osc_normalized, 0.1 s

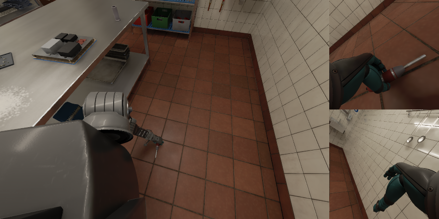R 569 -242 823, 47 17 -87, 82 29 50, 87, tips 15 -4 125, 21 98 125, 3 97 125, -13 98 122. L 151 335 61, -8 4 -100, -94 32 9, 30, tips 16 -26 124, 23 -71 125, 6 -71 125, -10 -43 56. Base. Head 80 60. Camera 171 66 1193, 9 49 -87, 98 -17 0

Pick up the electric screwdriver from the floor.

[0.000, 0.000, 0.000, 0.000, 0.000, 0.000, -0.82, 0.000, 0.000, 0.000, 0.000, 0.000, 0.000, 0.000, 0.000, 0.000, 0.000, 0.000, 0.000, 0.000, 0.000, 0.000, 0.000, 0.000, 0.000, 0.68, 0.000, 0.000, 0.000, 0.000, 0.000, 0.000, 0.000, 0.000, 0.000, 0.000, 0.000, 0.000, 0.000, 0.000, 0.000, 0.000, 0.000]
